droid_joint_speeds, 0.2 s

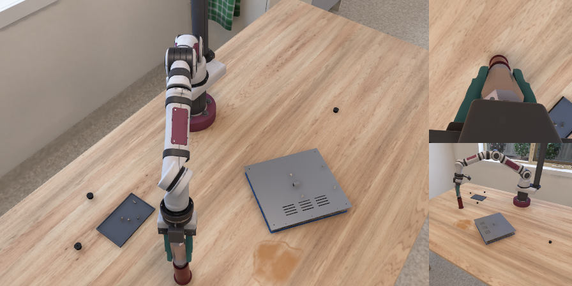R joints 52 54 55 -20 68 -16, 365 -467 144, 13 -19 -97, -81 -59 1, 33. Camera 638 -694 986, -39 50 -77, 78 62 1

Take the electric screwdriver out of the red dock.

[0.00, -0.06, -0.09, -0.06, 0.18, -0.07, 1.00]
